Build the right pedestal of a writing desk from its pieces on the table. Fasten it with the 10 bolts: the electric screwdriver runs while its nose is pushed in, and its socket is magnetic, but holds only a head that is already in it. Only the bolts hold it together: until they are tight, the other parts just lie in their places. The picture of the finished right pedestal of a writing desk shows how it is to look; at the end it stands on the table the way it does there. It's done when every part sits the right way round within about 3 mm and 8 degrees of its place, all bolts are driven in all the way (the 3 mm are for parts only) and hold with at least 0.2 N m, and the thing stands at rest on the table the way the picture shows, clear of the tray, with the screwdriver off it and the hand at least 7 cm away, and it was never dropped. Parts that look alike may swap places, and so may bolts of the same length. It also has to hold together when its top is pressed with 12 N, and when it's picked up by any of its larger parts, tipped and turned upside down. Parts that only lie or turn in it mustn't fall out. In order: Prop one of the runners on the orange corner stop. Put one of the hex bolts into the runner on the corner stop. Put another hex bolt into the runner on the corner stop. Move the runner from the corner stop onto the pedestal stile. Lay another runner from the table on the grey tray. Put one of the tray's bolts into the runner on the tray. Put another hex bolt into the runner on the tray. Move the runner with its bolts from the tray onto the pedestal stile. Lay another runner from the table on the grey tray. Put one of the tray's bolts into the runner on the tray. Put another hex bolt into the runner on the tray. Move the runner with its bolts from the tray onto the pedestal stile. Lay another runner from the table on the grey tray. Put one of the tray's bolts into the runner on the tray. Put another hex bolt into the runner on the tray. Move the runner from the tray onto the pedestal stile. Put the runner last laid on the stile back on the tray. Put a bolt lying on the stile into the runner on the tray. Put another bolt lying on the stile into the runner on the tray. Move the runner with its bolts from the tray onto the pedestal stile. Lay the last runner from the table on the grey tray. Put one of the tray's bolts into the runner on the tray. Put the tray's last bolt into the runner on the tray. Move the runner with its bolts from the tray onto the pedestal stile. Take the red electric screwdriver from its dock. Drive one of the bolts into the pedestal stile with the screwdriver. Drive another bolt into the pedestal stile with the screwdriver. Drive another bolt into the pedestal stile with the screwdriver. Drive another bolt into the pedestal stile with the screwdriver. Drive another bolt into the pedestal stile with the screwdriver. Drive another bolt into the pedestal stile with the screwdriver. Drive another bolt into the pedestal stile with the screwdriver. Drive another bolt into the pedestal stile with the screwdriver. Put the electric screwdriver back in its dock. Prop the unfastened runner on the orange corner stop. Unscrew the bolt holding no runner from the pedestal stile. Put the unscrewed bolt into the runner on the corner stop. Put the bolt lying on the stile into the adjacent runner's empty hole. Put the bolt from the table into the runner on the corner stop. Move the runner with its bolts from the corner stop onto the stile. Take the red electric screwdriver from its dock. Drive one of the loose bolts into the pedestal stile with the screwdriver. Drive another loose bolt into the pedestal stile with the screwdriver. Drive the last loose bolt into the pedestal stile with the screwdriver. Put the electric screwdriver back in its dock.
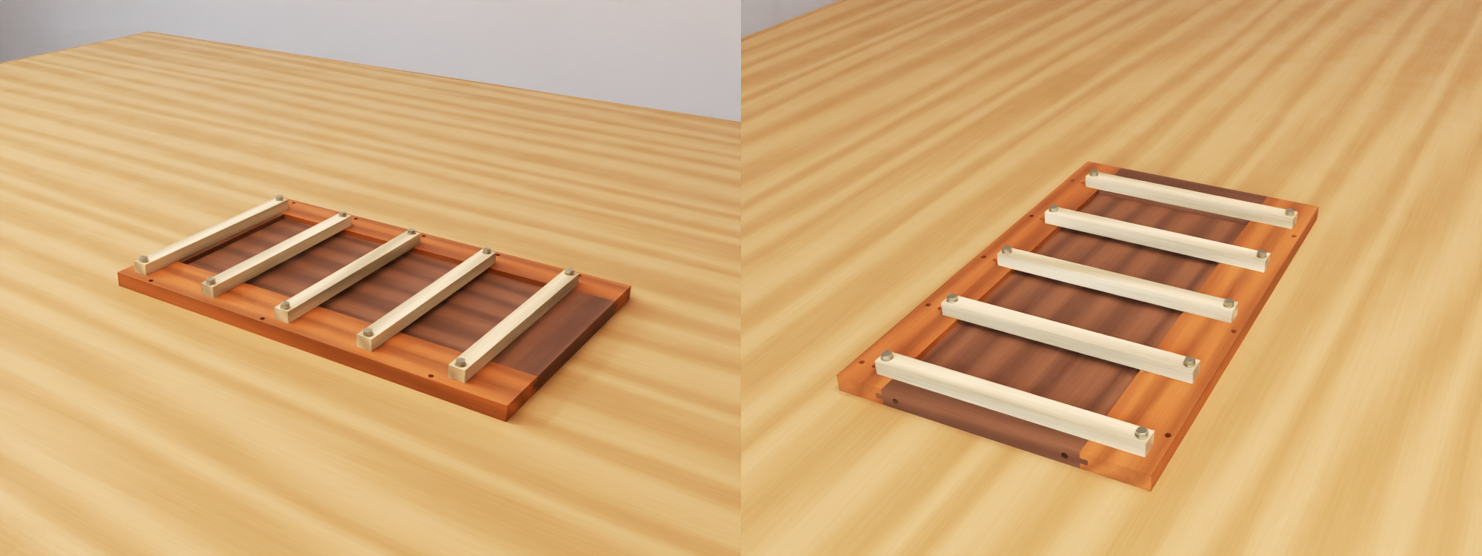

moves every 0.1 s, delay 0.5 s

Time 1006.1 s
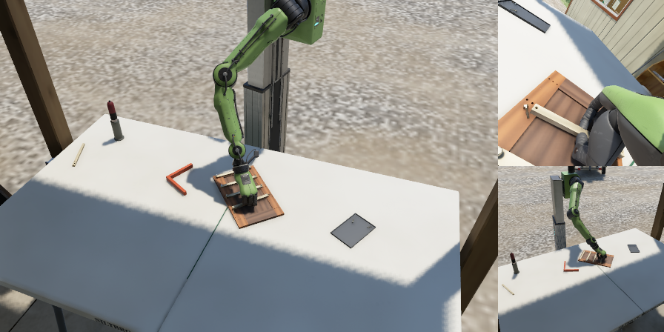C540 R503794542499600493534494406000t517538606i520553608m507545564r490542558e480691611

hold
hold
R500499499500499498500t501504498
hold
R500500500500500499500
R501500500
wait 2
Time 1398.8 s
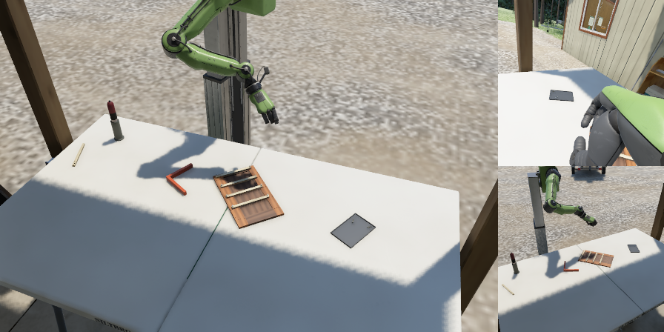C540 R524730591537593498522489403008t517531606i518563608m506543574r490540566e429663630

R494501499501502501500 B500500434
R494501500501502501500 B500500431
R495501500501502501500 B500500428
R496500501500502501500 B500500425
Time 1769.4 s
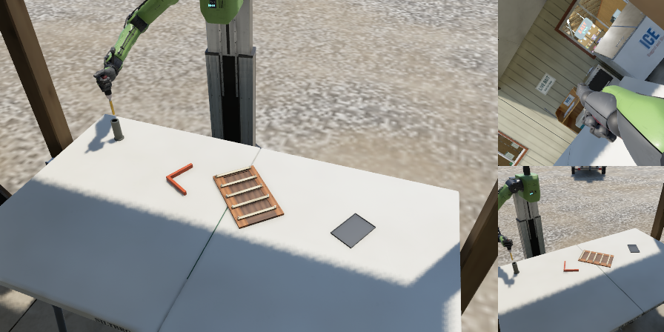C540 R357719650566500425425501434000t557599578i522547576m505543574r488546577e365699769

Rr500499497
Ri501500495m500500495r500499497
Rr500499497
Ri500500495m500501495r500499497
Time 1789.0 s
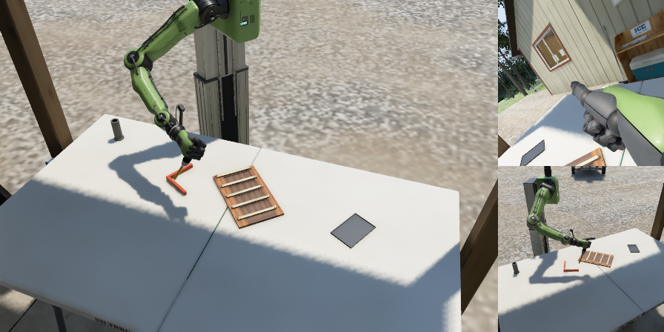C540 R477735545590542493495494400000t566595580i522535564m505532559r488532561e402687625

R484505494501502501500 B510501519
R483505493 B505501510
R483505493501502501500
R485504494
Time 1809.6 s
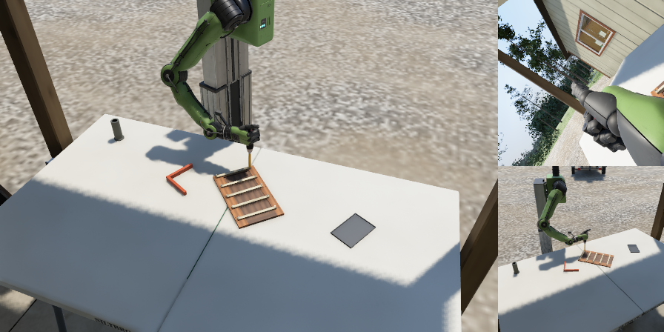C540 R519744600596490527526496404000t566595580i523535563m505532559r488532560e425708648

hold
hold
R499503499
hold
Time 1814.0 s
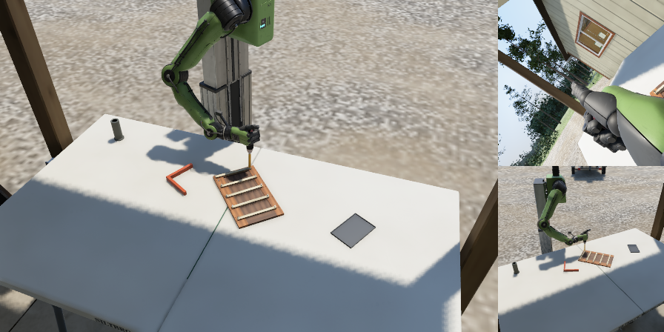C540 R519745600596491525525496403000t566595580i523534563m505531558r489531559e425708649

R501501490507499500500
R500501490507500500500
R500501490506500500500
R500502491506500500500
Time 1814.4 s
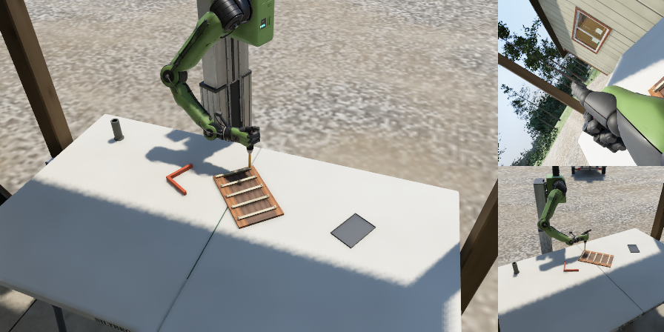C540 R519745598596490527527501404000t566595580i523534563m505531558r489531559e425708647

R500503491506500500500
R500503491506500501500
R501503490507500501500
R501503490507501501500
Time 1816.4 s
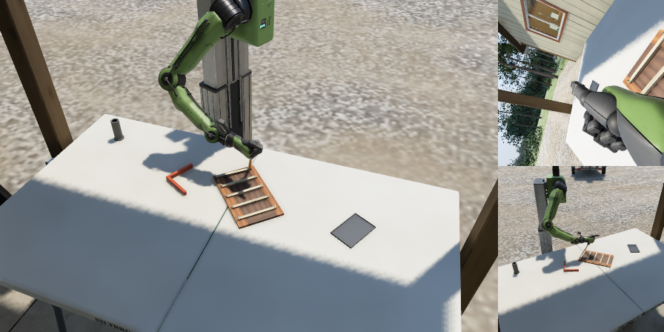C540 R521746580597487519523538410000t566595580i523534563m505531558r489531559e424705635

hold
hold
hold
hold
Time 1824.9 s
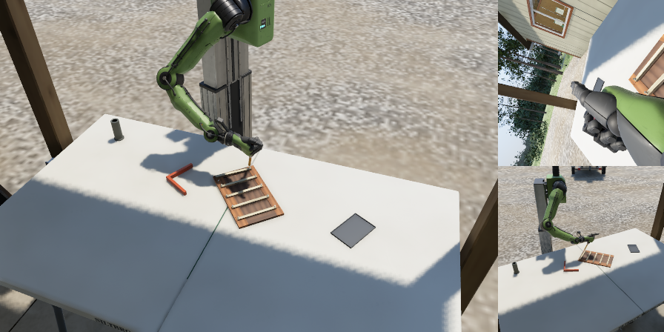C540 R521743582596485524528535411000t566595580i523534563m505531558r489531559e423704633

R502476507488491496500
R501478507488491497500
R500481507489491497500
R500483506491492497500
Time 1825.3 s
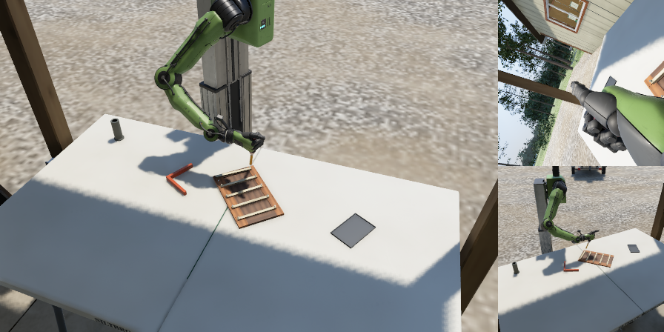C540 R522736584592485535538523410000t566595580i523534563m505531558r489531559e421701629

R500488505493494498500
R500492503495496499500
R500496502497498499500
hold
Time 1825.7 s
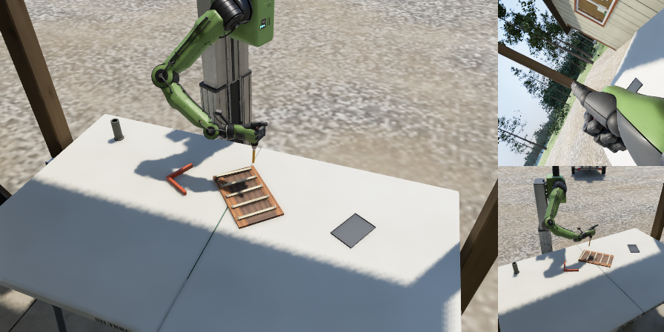C540 R522727587587487548549507413000t566595580i523534563m505531558r489531559e420698624

hold
hold
hold
hold
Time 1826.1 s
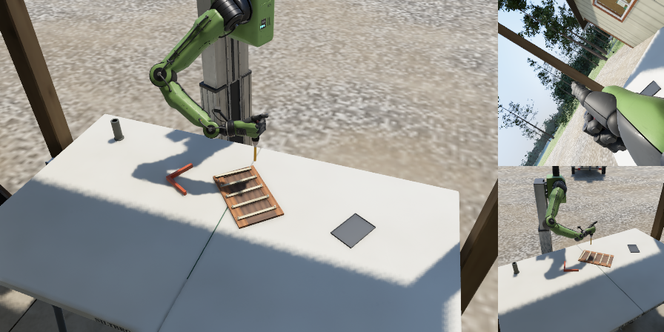C540 R522723590582489556556497417000t566595580i523534563m505531558r489531559e420694620

R501505500e500506500
R501514500e500515500
R501522500e500523500
R501525500e500526500
R501525500e500526499
R501521501e500522499
R501514501
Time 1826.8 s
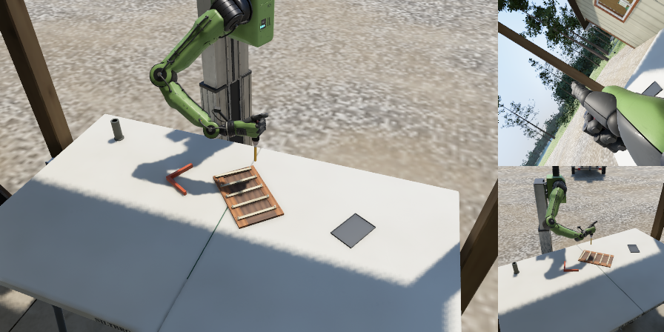C540 R522724590582489556556497417000t566595580i523534563m505531558r489531559e420697620

hold
hold
hold
hold
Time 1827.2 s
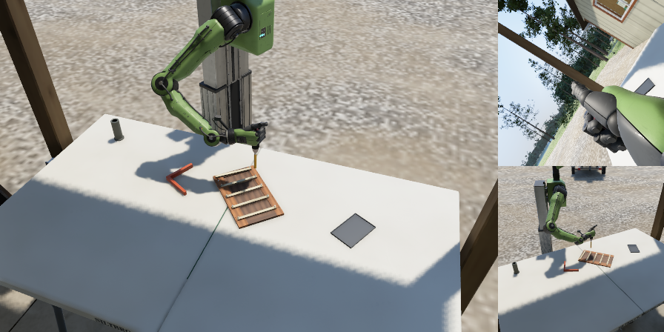C540 R522735589583489555555497417000t566595580i523534563m505531558r489531559e420708620

hold
hold
hold
R500501500
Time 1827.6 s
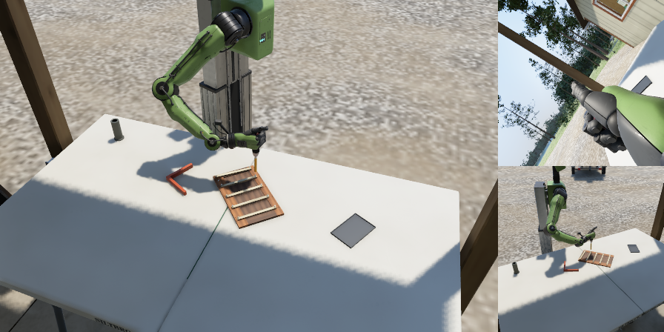C540 R522737590582489556556497417000t566595580i523534563m505531558r489531559e420709620

R501504499500502501500
R501506499500504501500
R501507499499504500500
R501505500499504500500
hold
R501500500
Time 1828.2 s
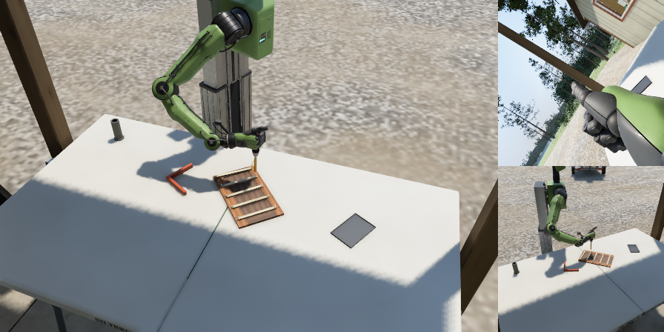C540 R522737589582489556556497417000t566595580i523534563m505531558r489531559e420709620

hold
hold
hold
hold
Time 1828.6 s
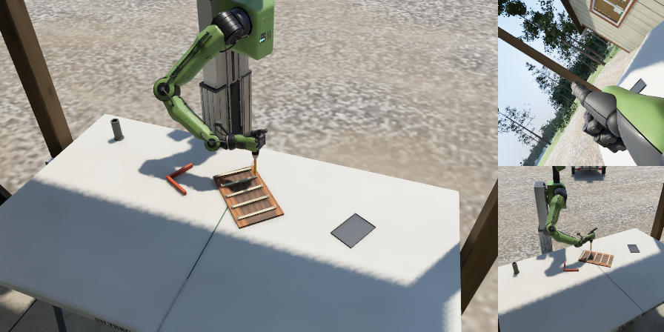C540 R522740589586489551551497414000t566595580i523534563m505531558r489531559e420712623

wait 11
R500501500
R500503499500501500500
R500504499500502499500
hold
R500502500
R500502500500500500500
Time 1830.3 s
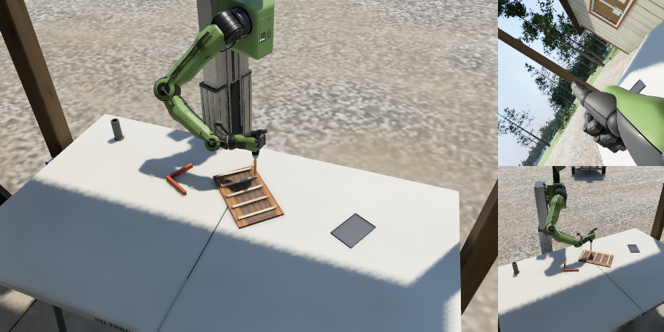C540 R522740589586489550550497414000t566595580i523534563m505531558r489531559e421712623

hold
R501501500500501500500
hold
R500502499
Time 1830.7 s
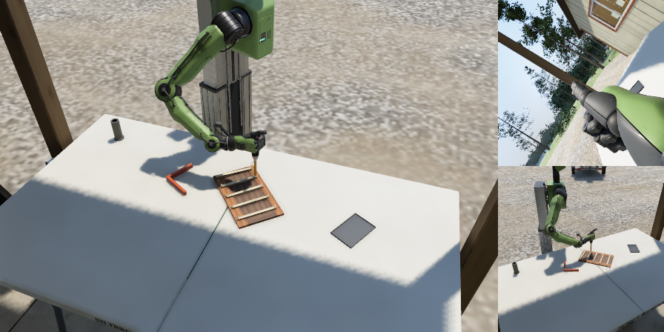C540 R522741588586488549549496413000t566595580i523534563m505531558r489531559e421713625

hold
hold
hold
hold
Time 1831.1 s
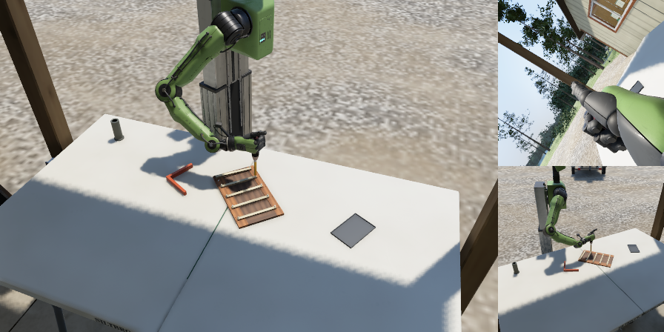C540 R522742588587487548548496412000t566595580i523534563m505531558r489531559e421714625

hold
hold
hold
hold
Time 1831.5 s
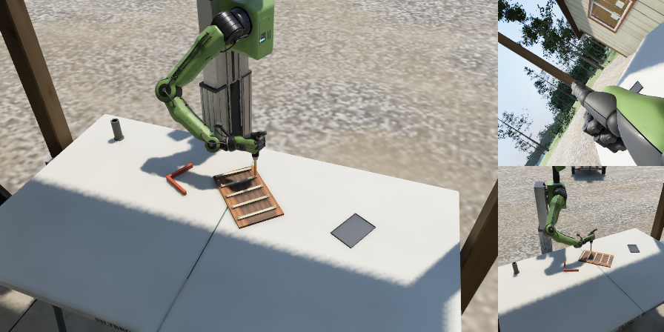C540 R522742588587488548548496412000t566595580i523534563m505531558r489531559e421714625

hold
hold
R500500500500500500500
hold
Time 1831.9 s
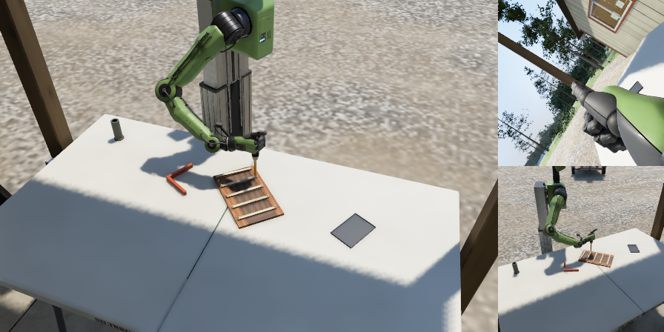C540 R522742588587488548548497412000t566595580i523534563m505531558r489531559e421714625

hold
hold
hold
hold
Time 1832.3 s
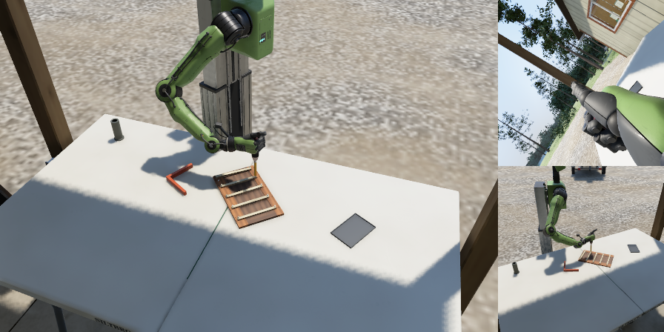C540 R522742588587487548548496412000t566595580i523534563m505531558r489531559e422714625

hold
hold
R501501502499501501500
R503503503498502502500
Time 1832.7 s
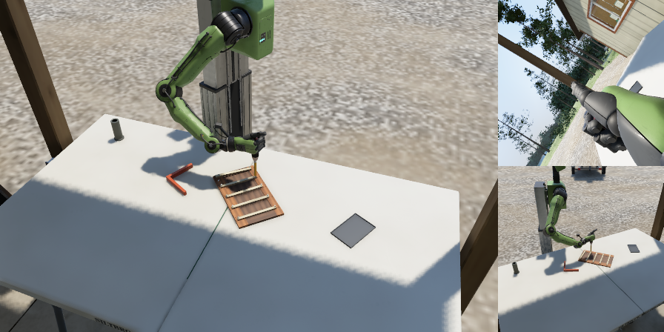C540 R522742588587487548548496412000t566595580i523534563m505531558r489531559e422714625

hold
R501503500500502501500
R500504499
R500504499501502500500
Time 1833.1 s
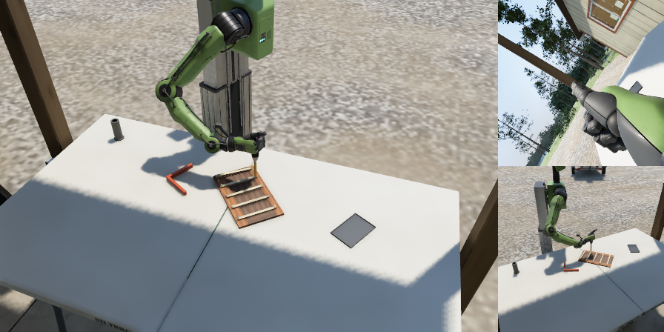C540 R522742588587488548547496412000t566595580i523534563m505531558r489531559e422714625

hold
R499503499
R499504499501501499500
hold
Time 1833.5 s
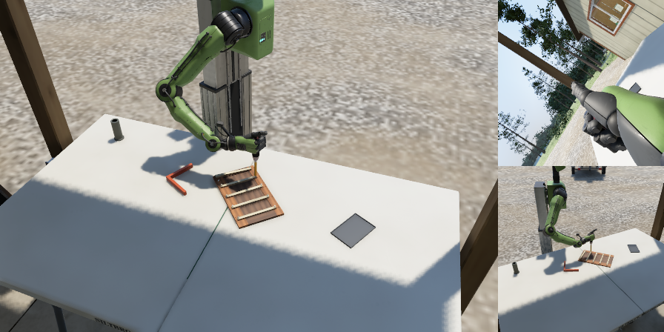C540 R523743589588490546546495411000t566595580i523534563m505531558r489531559e422715626

R499503498501501499500
hold
hold
hold
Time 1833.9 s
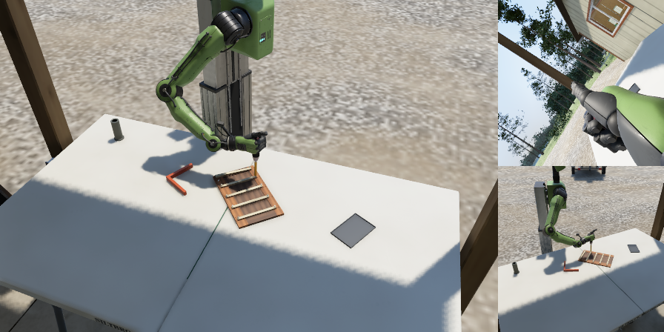C540 R523744588589490545544495411000t566595580i523534563m505531558r489531559e422715627

hold
hold
hold
R499503499501501499500
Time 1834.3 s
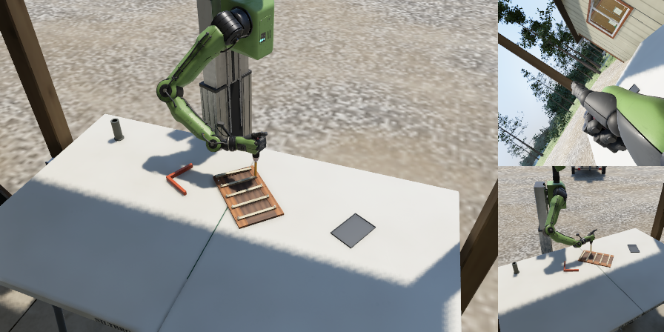C540 R524744588589490544544495410000t566595580i523534563m505531558r489531559e422716627

hold
hold
R498503498
hold
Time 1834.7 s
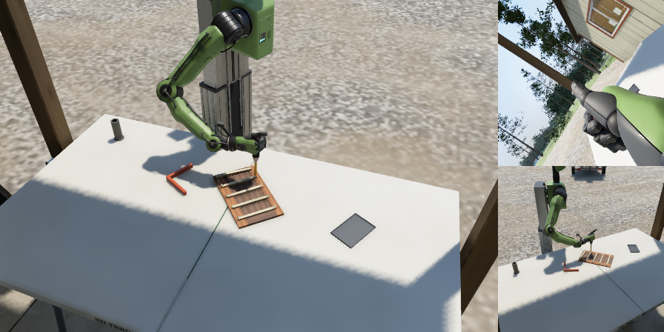C540 R524744588589490544544495410000t566595580i523534563m505531558r489531559e422716627

hold
hold
hold
R499503499
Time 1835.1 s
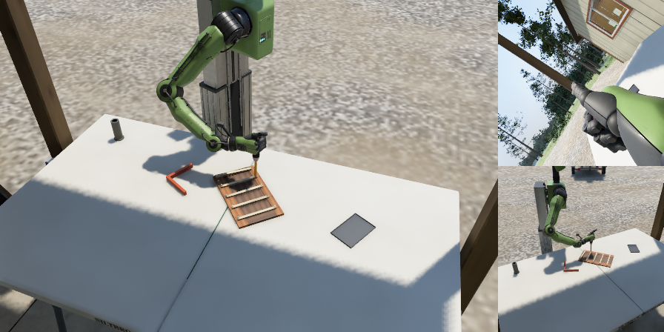C540 R524744588589490544543495410000t566595580i523534563m505531558r489531559e422716628

R499503499501501499500
hold
hold
R498503499
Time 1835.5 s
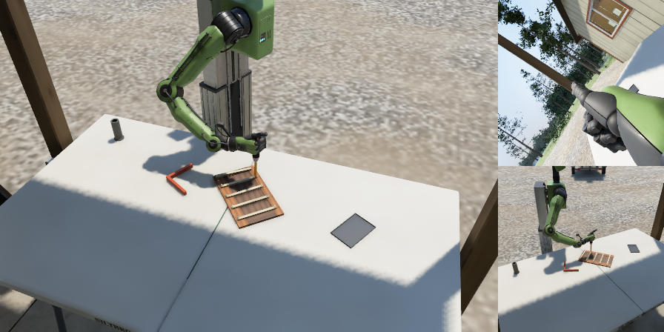C540 R524744588589490544543495410000t566595580i523534563m505531558r489531559e422716628

hold
R498503499
hold
hold
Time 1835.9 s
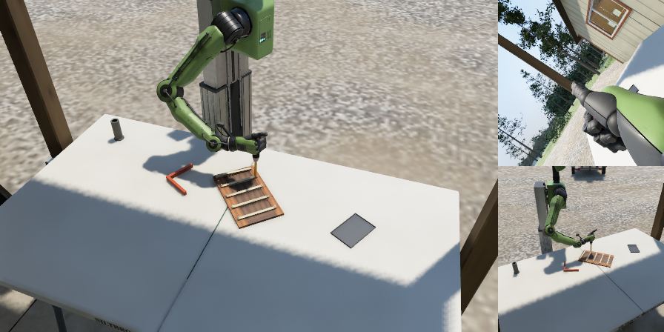C540 R524744588590490543543495410000t566595580i523534563m505531558r489531559e422716628

hold
R499503498
hold
hold
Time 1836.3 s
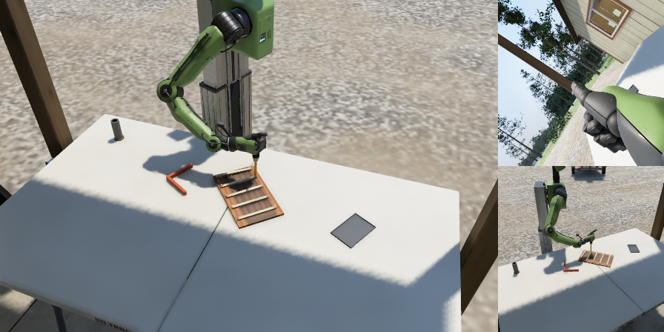C540 R524744588590490543543495410000t566595580i523534563m505531558r489531559e422716628

R498503499501501499500
hold
hold
hold
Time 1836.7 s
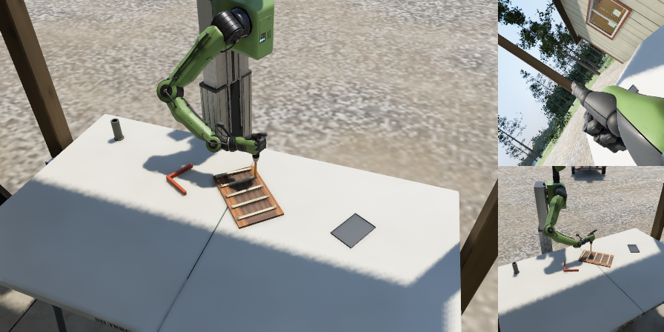C540 R524745588590490543543495410000t566595580i523534563m505531558r489531559e422716628

R499503499
hold
R498503498
R498503498
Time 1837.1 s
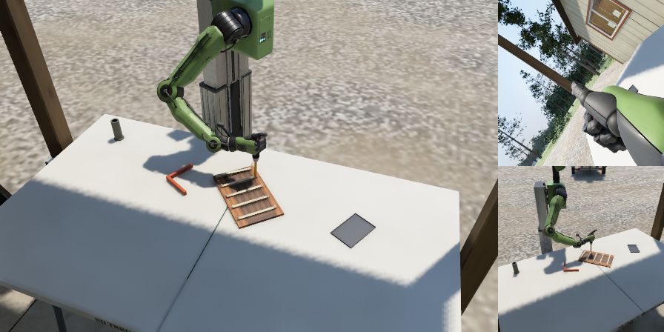C540 R524745588590490543543495410000t566595580i523534563m505531558r489531559e422716628

hold
hold
hold
hold
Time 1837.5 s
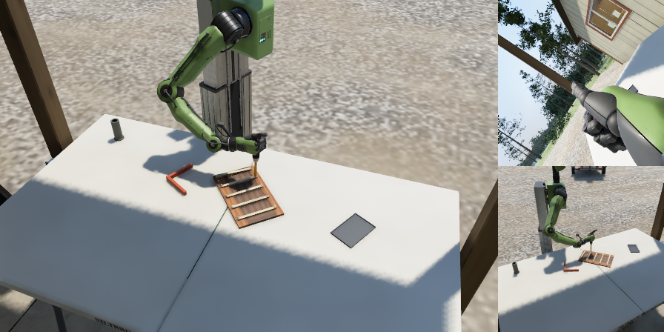C540 R524745588590491543542495410000t566595580i523534563m505531558r489531559e422717628

R499503499501501499500
hold
hold
hold
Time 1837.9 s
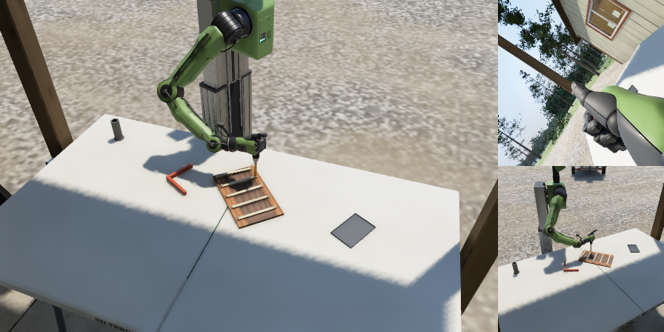C540 R524745588590490543542495410000t566595580i523534563m505531558r489531559e422717628

R498503498
hold
Rr500502495
hold
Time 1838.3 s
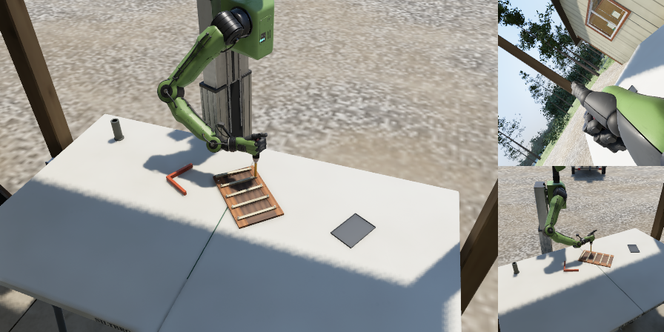C540 R524745588590491542542495409000t566595580i523534563m505531558r489531559e423717629

hold
hold
R499504499
hold
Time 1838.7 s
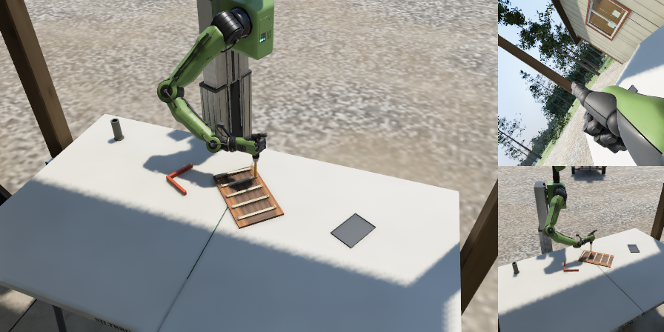C540 R523745588590490543542495410000t566595580i523534562m505531558r489530558e423717628

hold
hold
hold
hold
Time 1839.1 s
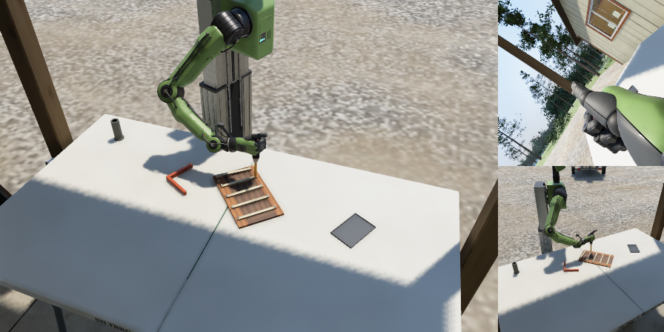C540 R524745588590490542542495409000t566595580i523534563m505531558r489530558e423717629

hold
hold
hold
hold
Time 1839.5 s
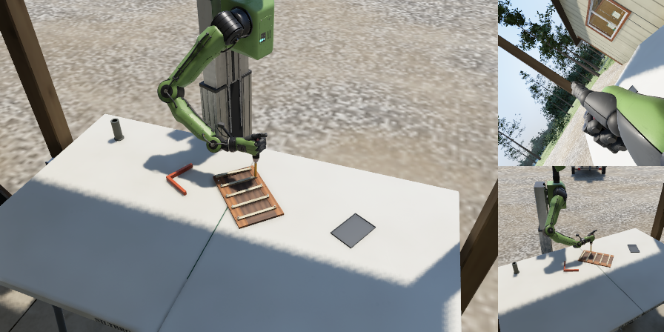C540 R524745588590490542542494409000t566595580i523534563m505531558r489530558e423717629

R498503499502501499500
hold
hold
hold
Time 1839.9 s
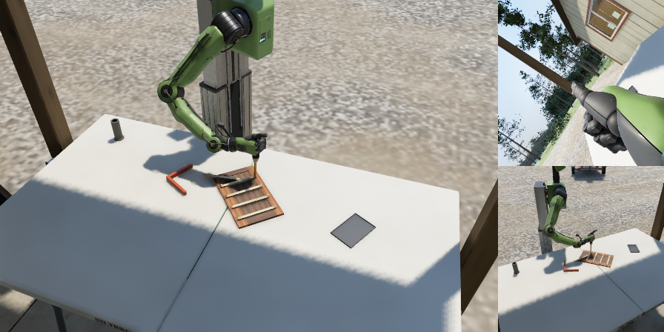C540 R524745588590491542542495409000t566595580i523534563m505531558r489530558e423717629

hold
hold
R497502500501500498500
R495501502500499497500
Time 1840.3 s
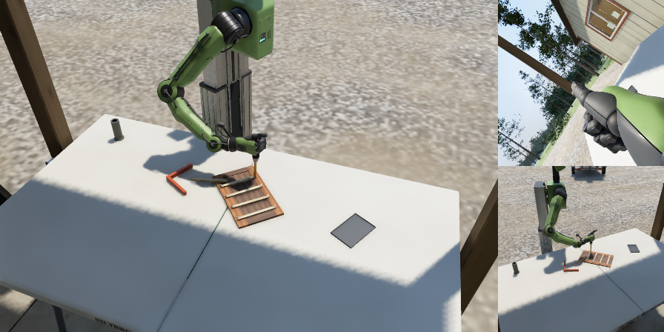C540 R524745588590491542542495409000t566595580i523534563m505531558r489530558e423717629

R494500504499499497500
R493499506498498496500
R492499506497498495500
R492500506497499495500
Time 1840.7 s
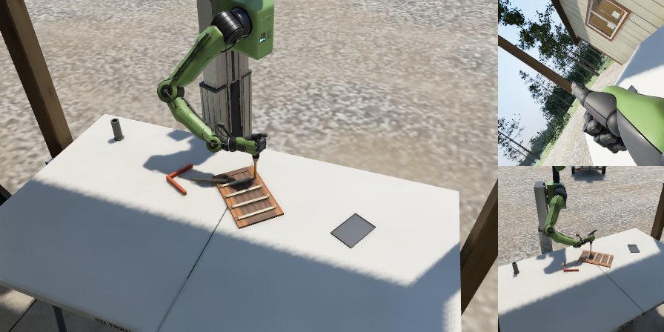C540 R524745588590491542542494409000t566595580i523534563m505531558r489530558e423717629

R493501506497500496500
R493501507496500496500
R493501507496500496500
R493501507496500496500
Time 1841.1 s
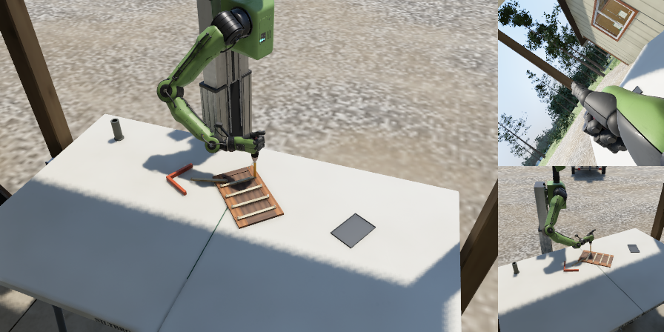C540 R521744591588489546544488411000t566595580i523534563m505531558r489530558e422717629

R493501507497500496500
R493502507496501496500
R493502507496501496500
R494502506496501496500
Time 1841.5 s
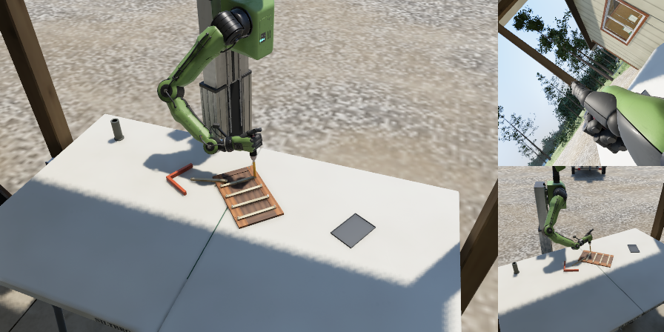C540 R519744594587487547544480412000t565595580i523534563m505531558r489530558e422717631

R494502506497502496500
R495502507497502496500
R495502507496502496500
R496502507496501496500
